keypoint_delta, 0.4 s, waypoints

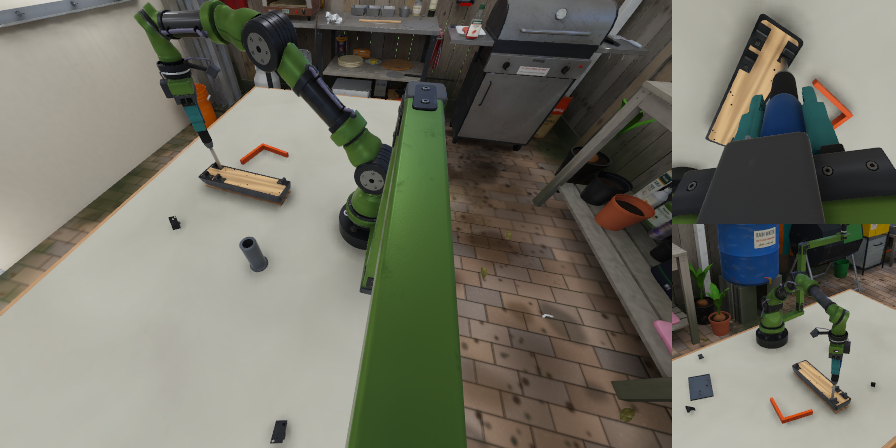R -404 333 643, -5 100 -1, -39 -1 92, 37. Camera 540, 0 78 62, 100 0 0

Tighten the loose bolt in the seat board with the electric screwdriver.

R500504501485500532514501464
